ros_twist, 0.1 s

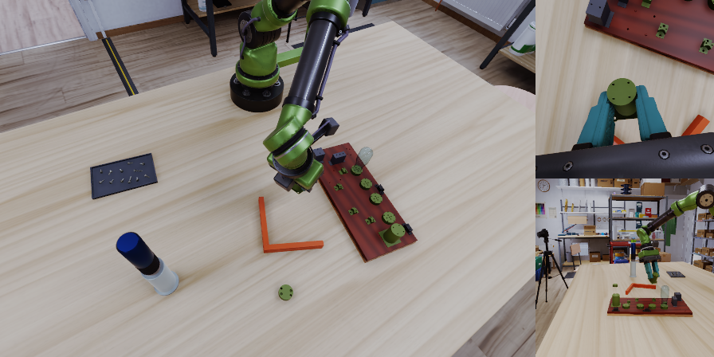R 386 -117 94, -15 38 -92, 93 36 0, 29. Camera 622 -380 588, -45 34 -83, 52 85 7

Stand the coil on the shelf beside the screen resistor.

twist: {linear: {x: -0.003, y: 0.180, z: -0.032}, angular: {x: 0.75, y: 0.17, z: -0.76}}
gripper: {position: 0.000}
